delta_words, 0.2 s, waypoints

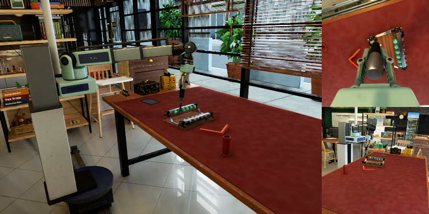R 117 340 1425, -23 96 -14, -34 6 94, 29. Base. Camera 593, -1 31 95, 100 4 0

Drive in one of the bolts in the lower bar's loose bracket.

R right 2 down 11 near 3 tipaway 0 close 29 B500500500
